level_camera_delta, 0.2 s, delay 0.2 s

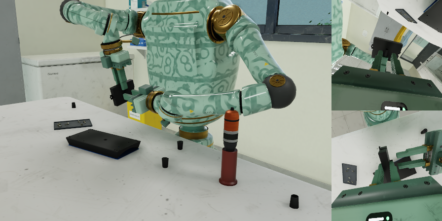R -149 196 1087, 18 97 17, 66 1 -75, 17. L -117 224 1057, -66 0 75, -73 25 -64, 24. Base. Camera 395, 0 25 97, 100 0 0

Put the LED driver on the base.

R500500500500500500483 L488499514500500500500
